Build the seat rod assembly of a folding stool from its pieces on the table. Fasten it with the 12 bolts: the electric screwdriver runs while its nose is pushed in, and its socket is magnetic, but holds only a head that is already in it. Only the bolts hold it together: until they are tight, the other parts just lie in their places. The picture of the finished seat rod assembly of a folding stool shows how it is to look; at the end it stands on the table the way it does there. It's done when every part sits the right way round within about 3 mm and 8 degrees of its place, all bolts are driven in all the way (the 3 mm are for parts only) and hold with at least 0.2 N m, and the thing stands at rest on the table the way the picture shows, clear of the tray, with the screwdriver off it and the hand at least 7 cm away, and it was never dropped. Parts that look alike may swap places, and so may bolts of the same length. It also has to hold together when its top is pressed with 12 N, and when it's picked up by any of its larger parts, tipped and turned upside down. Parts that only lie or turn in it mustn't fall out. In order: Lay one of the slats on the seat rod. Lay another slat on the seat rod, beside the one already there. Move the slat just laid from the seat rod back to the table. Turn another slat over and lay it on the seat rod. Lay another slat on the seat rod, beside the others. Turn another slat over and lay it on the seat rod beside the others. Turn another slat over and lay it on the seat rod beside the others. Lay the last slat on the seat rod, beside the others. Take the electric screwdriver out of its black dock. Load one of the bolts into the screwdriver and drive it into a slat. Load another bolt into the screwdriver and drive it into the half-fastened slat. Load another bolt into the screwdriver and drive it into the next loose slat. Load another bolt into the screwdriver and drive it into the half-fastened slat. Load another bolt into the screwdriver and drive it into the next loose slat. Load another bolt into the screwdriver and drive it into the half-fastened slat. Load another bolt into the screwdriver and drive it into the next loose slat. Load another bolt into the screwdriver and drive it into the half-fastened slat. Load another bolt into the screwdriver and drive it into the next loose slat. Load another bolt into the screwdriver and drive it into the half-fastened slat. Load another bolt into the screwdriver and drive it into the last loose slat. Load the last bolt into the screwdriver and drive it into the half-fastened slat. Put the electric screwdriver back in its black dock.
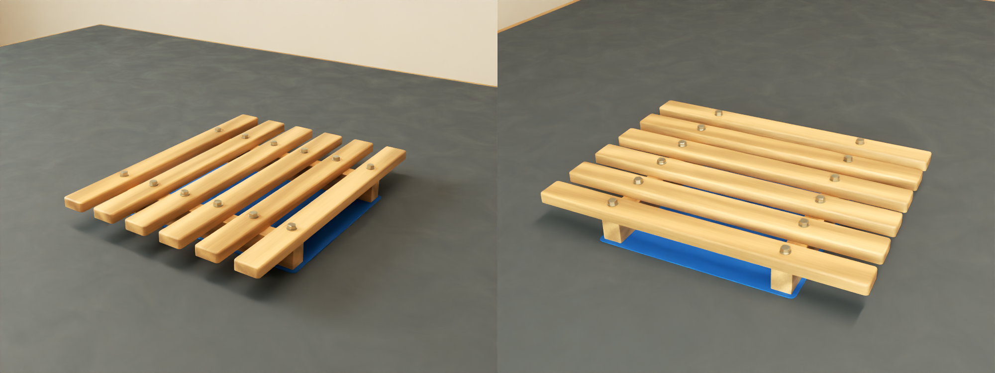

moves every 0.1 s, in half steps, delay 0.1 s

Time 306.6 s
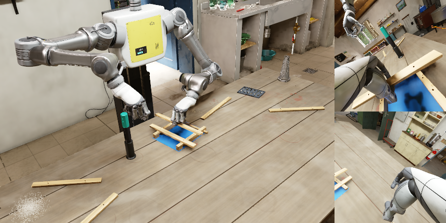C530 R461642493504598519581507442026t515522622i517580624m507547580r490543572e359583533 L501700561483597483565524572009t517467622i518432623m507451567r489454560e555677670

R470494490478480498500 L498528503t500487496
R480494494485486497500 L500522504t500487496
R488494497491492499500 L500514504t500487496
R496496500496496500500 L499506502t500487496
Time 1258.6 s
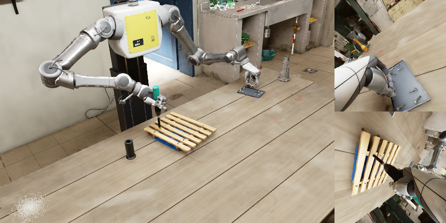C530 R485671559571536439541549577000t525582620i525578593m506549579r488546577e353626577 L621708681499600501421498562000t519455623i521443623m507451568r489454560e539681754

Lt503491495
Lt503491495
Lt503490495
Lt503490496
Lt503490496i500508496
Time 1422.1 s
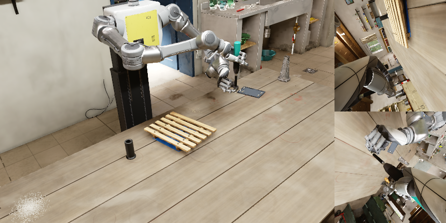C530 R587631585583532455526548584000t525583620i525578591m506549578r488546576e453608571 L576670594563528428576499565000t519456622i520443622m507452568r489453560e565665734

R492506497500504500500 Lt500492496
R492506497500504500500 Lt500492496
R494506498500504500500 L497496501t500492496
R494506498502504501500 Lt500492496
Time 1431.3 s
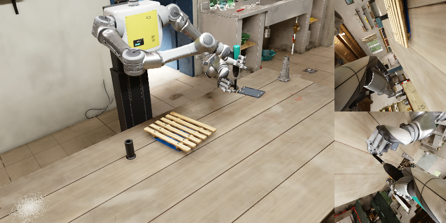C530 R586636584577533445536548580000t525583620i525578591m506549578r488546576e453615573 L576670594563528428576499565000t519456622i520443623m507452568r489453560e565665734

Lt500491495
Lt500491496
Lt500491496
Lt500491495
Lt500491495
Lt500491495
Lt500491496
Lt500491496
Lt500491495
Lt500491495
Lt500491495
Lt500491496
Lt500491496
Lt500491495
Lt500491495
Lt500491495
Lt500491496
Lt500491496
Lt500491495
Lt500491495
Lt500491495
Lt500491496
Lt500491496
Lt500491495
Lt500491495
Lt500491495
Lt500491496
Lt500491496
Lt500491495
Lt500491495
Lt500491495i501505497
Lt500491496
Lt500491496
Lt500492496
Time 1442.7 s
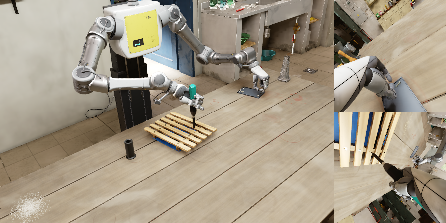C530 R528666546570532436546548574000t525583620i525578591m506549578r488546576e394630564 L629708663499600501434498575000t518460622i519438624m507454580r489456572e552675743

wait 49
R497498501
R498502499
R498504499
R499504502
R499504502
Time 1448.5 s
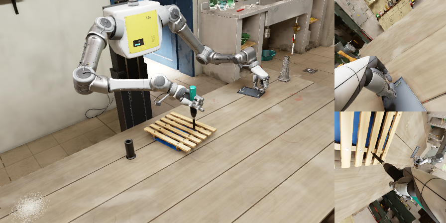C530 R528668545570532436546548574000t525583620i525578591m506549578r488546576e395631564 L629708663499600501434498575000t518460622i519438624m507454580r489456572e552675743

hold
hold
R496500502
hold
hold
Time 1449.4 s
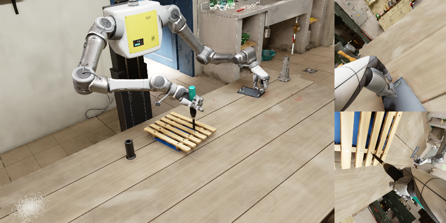C530 R527668546570532436546548574000t525583620i525578591m506549578r488546576e394631565 L629708663499600501434498575000t518460622i519438624m507454580r489456572e552675743

hold
R499498502
hold
R499498502
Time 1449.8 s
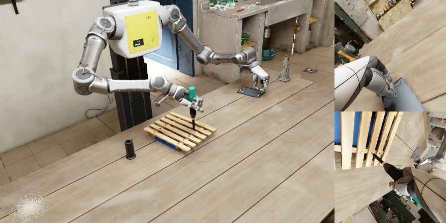C530 R527669546570532436546548574000t525583620i525578591m506549578r488546576e394632565 L629708663499600501434498575000t518460622i519438624m507454580r489456572e552675743

hold
R499496502
R499496502
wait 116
R499498502
R498500503
R498502503
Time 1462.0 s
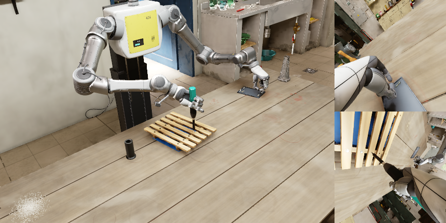C530 R528669546570532436546548574000t525583620i525578591m506549578r488546576e394632565 L629708663499600501434498575000t518460622i519438624m507454580r489456572e552675743

R498502503
R498502503
R498504503
R497506501
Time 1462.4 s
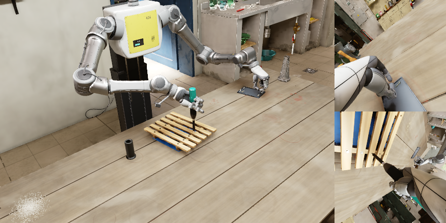C530 R528670546570532436546548574000t525583620i525578591m506549578r488546576e395633565 L629708663499600501434498575000t518460622i519438624m507454580r489456572e552675743

R497506501
R497504501
R498508499
R498510499
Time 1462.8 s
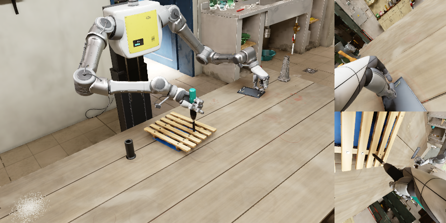C530 R528671546570532436546548574000t525583620i525578591m506549578r488546576e395633565 L629708663499600501434498575000t518460622i519438624m507454580r489456572e552675743

hold
hold
R497506501
hold
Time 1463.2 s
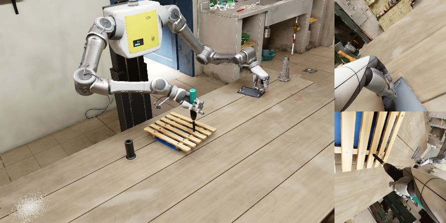C530 R528672546570533436546548575000t525583620i525578591m506549578r488546576e395633565 L629708663499600501434498575000t518460622i519438624m507454580r489456572e552675743

R497508501
hold
hold
hold
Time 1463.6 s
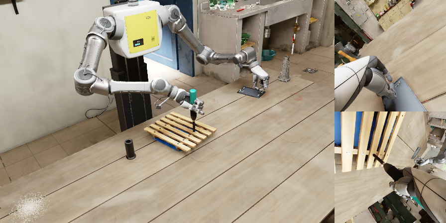C530 R528673546569533436546548575000t525583620i525578591m506549578r488546576e395633565 L629708663499600501434498575000t518460622i519438624m507454580r489456572e552675743

R497506501498500499500
hold
R496508502
hold
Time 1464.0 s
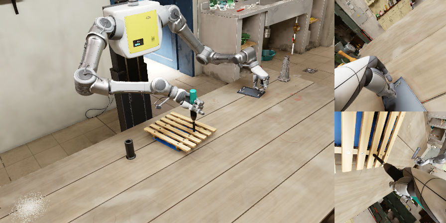C530 R528673546570533436546548575000t525583620i525578591m506549578r488546576e395633565 L629708663499600501434498575000t518460622i519438624m507454580r489456572e552675743

hold
hold
hold
R497508501
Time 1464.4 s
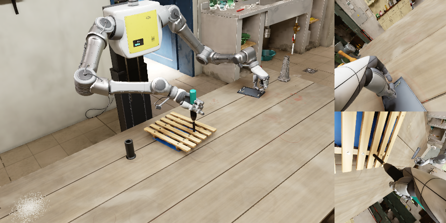C530 R528673546570533436546548575000t525583620i525578591m506549578r488546576e395633565 L629708663499600501434498575000t518460622i519438624m507454580r489456572e552675743

hold
hold
hold
R497508501
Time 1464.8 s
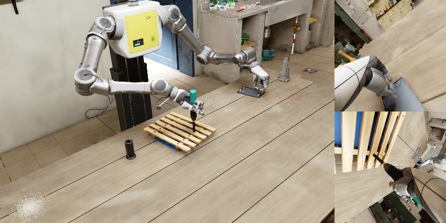C530 R528673546570533436546548575000t525583620i525578591m506549578r488546576e395633565 L629708663499600501434498575000t518460622i519438624m507454580r489456572e552675743

hold
R496508502
R497508501
R497508501
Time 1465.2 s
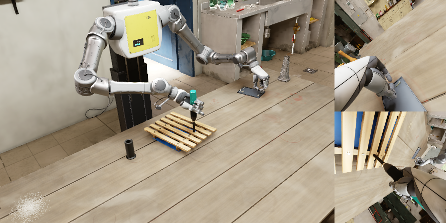C530 R528673546570533436546548575000t525583620i525578591m506549578r488546576e395633565 L629708663499600501434498575000t518460622i519438624m507454580r489456572e552675743

hold
R497508501 L497500501500498500500
L496502500500494500500
L495506497500488500500
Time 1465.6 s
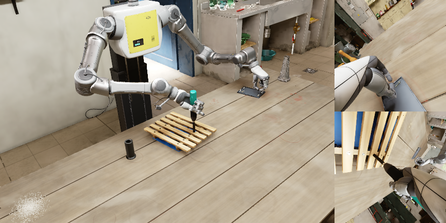C530 R528674545570533436546548575000t525583620i525578591m506549578r488546576e396633565 L629708663499600501433498574000t518460622i519438624m507454580r489456572e551675743

R497508501 L493512496500482500500
L492514495501480498500
L493514496501482498500
R496508502 L495512497500486500500
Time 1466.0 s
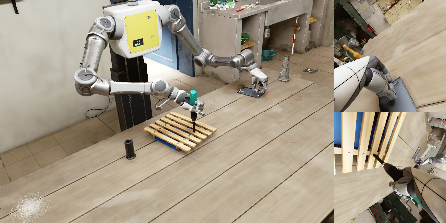C530 R528674545569534436546548575000t525583620i525578591m506549578r488546576e396633565 L628711662499600501425498566000t518460622i519438624m507454580r489456572e548678739

R496508502 L497512498500492500500
L498512499501496498500
L497510501
L496506502500500500500
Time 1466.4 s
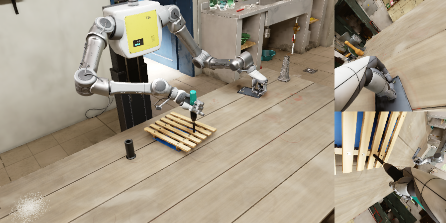C530 R528674546570533436546548575000t525583620i525578591m506549578r488546576e396634566 L627714662499600501420499560000t518460622i519438624m507454580r489456572e546680737

L493504503
L493502503
L493500503
L492498505
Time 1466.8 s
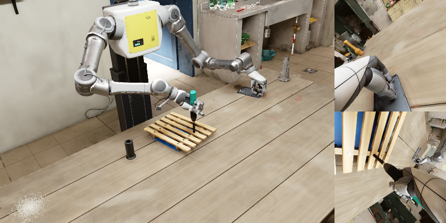C530 R528674546570533436546548575000t525583620i525578591m506549578r488546576e395634566 L626715662499600501420498561000t518460622i519438624m507454580r489456572e545681738

L493500503
L496502502
L496504502
hold
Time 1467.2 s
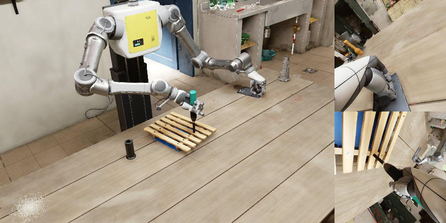C530 R528674545570533436546548575000t525583620i525578591m506549578r487546576e395634566 L626715663499600501420499561000t518460622i519438624m507454580r489456572e544681738

L499502502
Li500501500
Lt500499500i500502500
Lt500496499i500504498m500499498r500500498
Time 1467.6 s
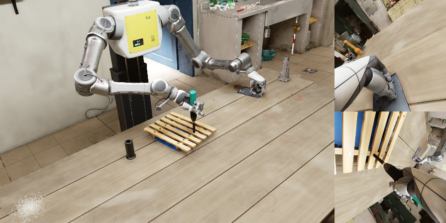C530 R528674545570533436546548575000t525583620i525578591m506549578r487546576e395634566 L626716663499600501420499561000t518460622i519439623m507454580r489456572e544681738

R496502502 Lt501493498i501507497m500500496r500500497
R498496503498498499500 Lt501491497i502508496r500500497
R498494503498496499500 Lt500495498i501505498m500500497r500500497
R498494503498494499500 Lt500495498m500500497r500500497
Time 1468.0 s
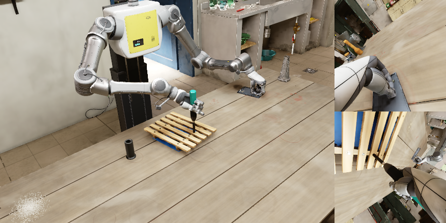C530 R528673546570533437545548575000t525583620i525578591m506549578r487546576e395633565 L626716663499600501420498561000t519457621i520443622m507453576r489456569e543681738

R498494503 Lt500494498i500505498m500500497r500500497
R499492502 Lt500494498i500506498m500500497r500500497
R500492504 L497494501t500493498i501507497m500500497r500499497
R498490506 L497490501t500492497m500500497r500499497
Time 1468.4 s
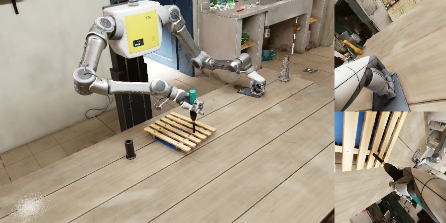C530 R528673546572532438544548576000t525583620i525578591m506549578r488546576e395632565 L626716663499600501420498561000t519457621i520443622m507453573r489456565e543681739

R497490505e503500499 L499484502t500492497m500500497r500499497
R494492501 L499478502t500493498i501506497m500499498
R497494501 L499468502t500493498i501507497m500499498r500499498
R499494502 L499466502t500493497i501508496m500499499
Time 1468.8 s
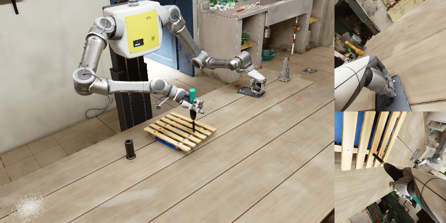C530 R528671546572532438544548576000t525583620i525578591m506549578r488546576e394632565 L625712663499600501420498561000t519455622i520443623m507453569r489455562e544681739

R499494502 L499476502t501493497r500499499
Lt501492497i502508496
Lt501492497
Lt501492497m500499499
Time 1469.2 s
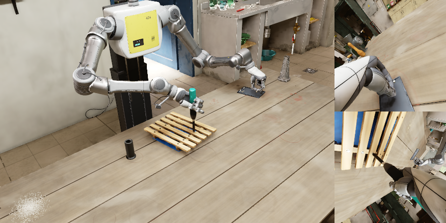C530 R528671546572532438544548576000t525583620i525578591m506549578r488546576e394632565 L625708663499600501420498561000t519455622i520443623m507452568r489454560e546680739

Lt501492497
Lt501492496i501509495
Lt501492496
Lt501492496
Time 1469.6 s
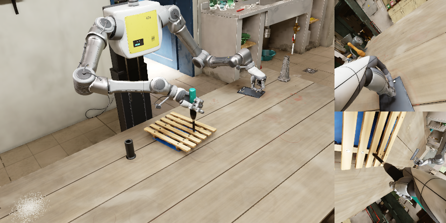C530 R528671546572532438544548576000t525583620i525578591m506549578r488546576e394632565 L625708663499600501420498561000t519455622i521443623m507451568r489454560e546680739

Lt501492497
Lt501492497
Lt501492497
Lt501492497
Lt501492497
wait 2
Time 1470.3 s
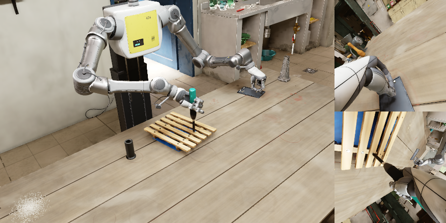C530 R528671546572532438544548576000t525583620i525578591m506549578r488546576e394632565 L625708663499600501420498561000t519455622i521443623m507451568r489454560e546680739

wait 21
Lt502493497
Lt502493497
Lt502493497
Lt502493497
Lt503493497
Lt503493497
Lt503493497
Lt503493497
Lt503493497
Lt503493497
Lt503493497
Lt503493497
Lt503493497
Lt503493497
Lt503493497
Lt503493497
Lt503493497
Lt503493497
Lt503493497
Lt503493497
Lt503493497
Lt504493497
Lt504493497
Lt504493497
Lt504493497
Lt504493497
Lt504493497
Lt504493497
Lt504493497
Lt504493497
Lt504493497
Lt504493497i501510494
Lt504493497
Lt504493497
Lt504493497
Lt504493497
Lt504493497
Lt504493497
Lt504493497
Lt504493497
Lt504493497
Lt504493497
Lt504493497
Lt504493497
Lt504493497
Lt504493497
Lt504493497
Lt504493497
Lt504493497
Lt504493497
R498496503 L497490501t504493497
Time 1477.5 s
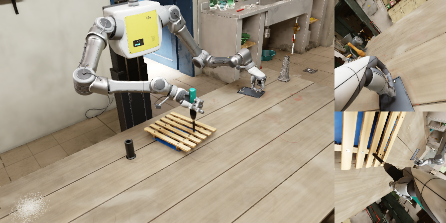C530 R528671546572532438544548576000t525583620i525578591m506549578r488546576e394632565 L625709663499600501420498561000t519455622i521444623m507451568r489454560e546680739

R498490503 L498476499t504493497
R498482503 L494464494495500504500t504493497
R499472502 L486460481489502514500t504493497
R502466504 L476464470483506522500t504493497
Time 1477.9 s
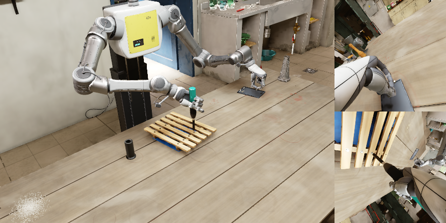C530 R528670546572532438544548576000t525583620i525578591m506549578r488546576e394631564 L625704662498600500420498561000t519455622i521444623m507451568r489454560e547679738

R508462510 L473472464479506525500t504493497
R515460514 L470478462478506526500t504493497
R523458520502502501500 L472480463477506528500t504493497
R530462524502504501500 L473480464477506528500t504492497
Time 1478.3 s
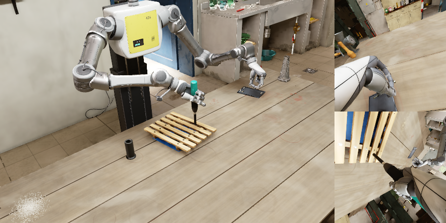C530 R531661548572532438544548576000t525583620i525578591m506549578r488546576e396627563 L618699653477596484424493565000t519455622i521444623m507451568r489454560e549679734

R533464526500504500500 L472480463478506526500t504492497
R531466525500504500500 L470480462477506525500t504492497
R531466525502504501500 L470482462475506527500t504493497
R531466525502504501500 L470484462477506528500t504493497
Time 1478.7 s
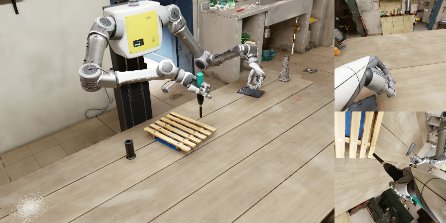C530 R538654553570532436546549574000t525583620i525578591m506549578r488546576e403627563 L611695643458586470429490570000t519455622i521444623m507451568r489454560e549679729

R533466526502504501500 L471482460478506526500t504493497
R533466526500504500500 L473480461478506526500t504492497e494500461
R531466525500504500500 L473480461477506528500t504492497
R531466525502504501500 L472482458477506528500t504492497
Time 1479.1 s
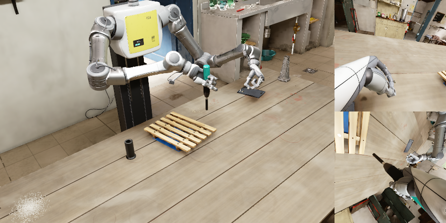C530 R546648558568532434548549573000t525583620i525578591m506549578r488546576e413626563 L604692634440569459435488575000t519455622i521444623m507451568r489454560e548679723

R530464524502504501500 L471482460478506526500t504492497
R529464526502504501500 L471482460477506525500t504493497
R529464526500504500500 L469482459477506525500t504493497
R530464524500504500500 L469484459478506526500t504493497
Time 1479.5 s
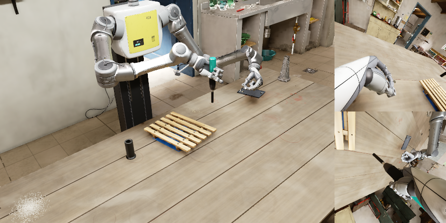C530 R553641563566532432550549571000t525583620i525578591m506549578r488546576e422624563 L597688623426547453442489580000t519455622i521444623m507451568r489454560e546679715

R531464525502504501500 L469484456478506526500t504492497
R534464524503504499500e551494514 L469484456478504526500t504492497
R534468524503504499500 L467484459477504528500t504492497
R533470526500504500500 L466484461477506528500t504493497
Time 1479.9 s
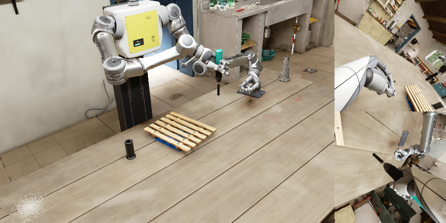C530 R560634567564532430552549570000t525583620i525578591m506549578r488546576e432622565 L591685615417526451447490584000t519455622i521444623m507451568r489454560e544679708

R535472527 L465484458478506526500t504493497e493498467
R537478528500502500500 L466484457477506525500t504493497e501496479
R539484528502502501500 L465484458477506525500t504492497e505494484
R539488528 L466484461478506526500t504493497i500508495e505492482
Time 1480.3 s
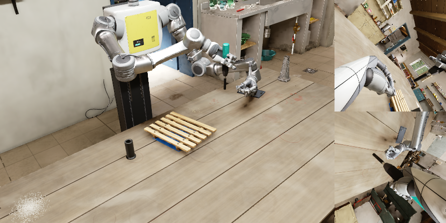C530 R568629572562532428554549568000t525583620i525578591m506549578r488546576e442619568 L583680605412500452453495588000t519455622i521444623m507451568r489454560e541679702

R535494527 L467484462481504526500t504493497e504490479
R530498527 L471486467484504521500t504493497e504490479
R530500524 L477490476487502516500t505492497e505490482
R526502522 L485494486492502509500t505492497
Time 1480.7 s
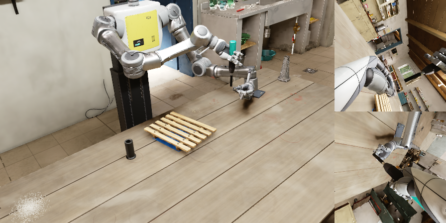C530 R578629579562532428554549568000t525583620i525578591m506549578r488546576e452618573 L576676595412476459457500590000t519455622i520444623m507451567r489454560e542677698

R521502519 Lt505492497
R512504515 L496496500t505492497
R505504508 Lt505492497
R498504503 Lt505492497
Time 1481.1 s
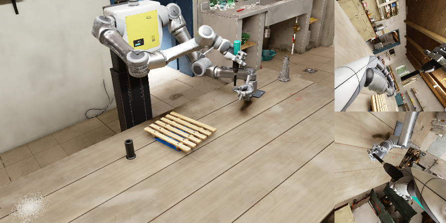C530 R583630582562532428554549568000t525583620i525578591m506549578r488546576e457619576 L575676594413472460458502591000t519455622i520444623m507451567r489454560e542677697

R496502500 Lt505492497
Lt505492497
Lt505492497
Lt505493497
Lt505493497
Lt505493497
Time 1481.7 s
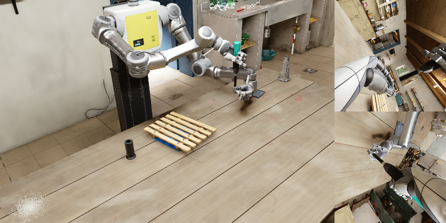C530 R583631582562532428554549568000t525583620i525578591m506549578r488546576e457619577 L575676594413472460458501591000t519455622i520444623m507451567r489454560e542677697

Lt505492497
Lt505492497
R496496502 Lt505493497
Lt505493497
Lt505493497
Lt505493497
Lt505493497
Lt504493497
Lt504493497
Lt504493497
Lt504493497
Lt504493497
Lt504493497
Lt504493497
Lt504493497
Lt504493497
Lt504493497
Lt504493497
Lt504493497
Lt504493497
Lt504493497
Lt504493497
Lt504493497
Lt504493497
Lt504493497
Lt504493497
Lt504493497
Lt504493497
Lt504493497
Lt504493497
Lt504493497
Lt504493497
Lt504493497
Lt504493497
Lt504493497
Lt504493497
Lt504493497i502509495
Lt504493497
Lt504493497
Lt504493497
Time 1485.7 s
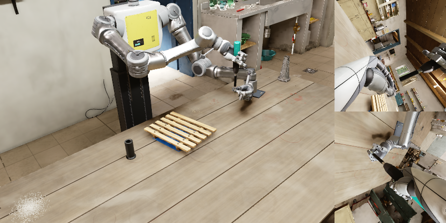C530 R583631582562532428554549568000t525583620i525578591m506549578r488546576e457619577 L575676594413472460458501591000t519455622i520444623m507451568r489454560e542677697

Lt504493497
Lt504493497
Lt504493497
Lt504493497
Lt504493497
Lt504493497
Lt504493497
Lt504493497
Lt504493497
Lt504493497
Lt504493497
Lt504493497
Lt504493497
Lt504493497
Lt504493497
Lt504493497
Lt504493497
Lt504493497
Lt504493497
Lt504493497
Lt504493497
Lt504493497
Lt504493497
Lt504493497
Lt504493497
Lt504493497
Lt504493497
Lt504493497
Lt504493497
Lt504493497
Lt504493497
Lt504493497
Lt504493497
R497498501 Lt504493497
R497502501503498499500 Lt504493497
R499506502503494499500 Lt504493497
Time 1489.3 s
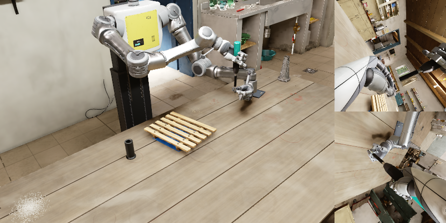C530 R583631582562532428554549569000t525583620i525578591m506549578r488546576e457619577 L575676594413472460458501591000t519455622i520444623m507451568r489454560e542677697

R498506499500492500500 Lt504493497
R498506499500492500500 Lt504493497
R497506498503494499500 L497496501t504493497
R497506498503494499500 Lt504493497
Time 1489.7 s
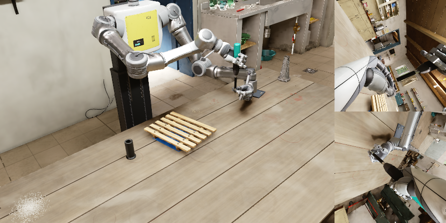C530 R584633582565532431551548571000t525583620i525578591m506549578r488546576e456620576 L575676594413472460458501591000t519455622i520444623m507451568r489454560e542677697

R496504500 Lt504493497
R497502501 Lt504493497
R501500503 Lt504493497
R501500506 Lt504493497
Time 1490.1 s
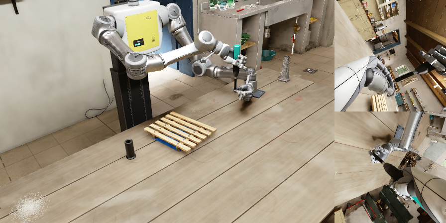C530 R584635581567532433549548573000t525583620i525578591m506549578r488546576e455621576 L575676594413472460458501591000t519455622i520444623m507451568r489454560e542677697

Lt504493497
R497498505 Lt504493497
R496498507 Lt504493497
R493498507 Lt504493497
